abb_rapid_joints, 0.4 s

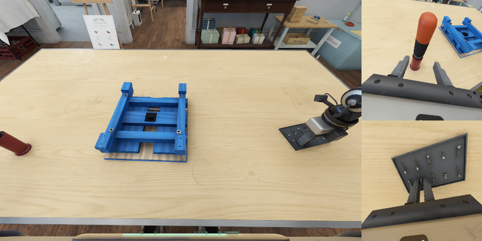R joints 32 80 -49 100 -101 75 7, 367 -446 15, 0 0 -100, 18 -98 0, 11. L joints 140 129 -114 82 -67 85 -70, 285 583 145, 72 -44 -54, -50 -86 2, 62. Torso joints 353. Base. Head 0 52. Camera 115 0 459, 61 0 -79, 0 -100 0
T_ROB_R: MoveAbsJ [32.2,80.3,-48.8,99.8,-101.0,75.4,7.4], vmax, fine, tool0;
T_ROB_R: g_MoveTo 11.0;
T_ROB_L: MoveAbsJ [140.3,129.4,-114.0,82.0,-67.5,84.8,-70.2], vmax, fine, tool0;
T_ROB_L: g_MoveTo 62.3;
Set_torso [353.0];
Set_base [0.0,0.0,0.0];
Set_head [0.1,52.1];

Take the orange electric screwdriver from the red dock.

T_ROB_R: MoveAbsJ [32.2,80.2,-48.9,99.7,-101.0,75.3,7.3], vmax, fine, tool0;
T_ROB_L: MoveAbsJ [142.3,129.3,-115.7,79.7,-66.4,83.5,-72.8], vmax, fine, tool0;
